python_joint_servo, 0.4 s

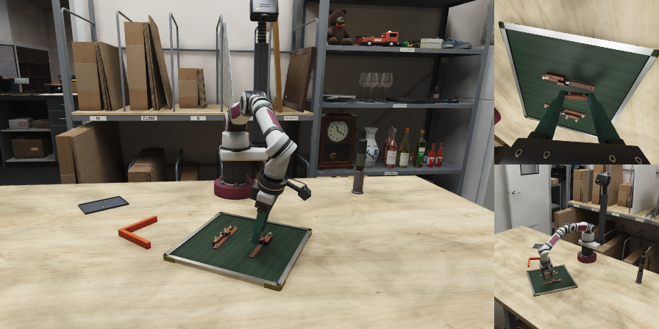R joints -5 67 45 -38 100 92, 494 12 827, -26 -14 -96, 88 -45 -17, 45. Camera 1264 -126 1212, -96 13 -25, 13 99 2
arm.servo_j([-0.083, 1.173, 0.792, -0.658, 1.747, 1.601])
arm.gripper.move(0.045)

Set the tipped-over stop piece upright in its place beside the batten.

arm.servo_j([0.191, 1.068, 0.970, -0.303, 1.709, 1.136])
arm.gripper.move(0.040)
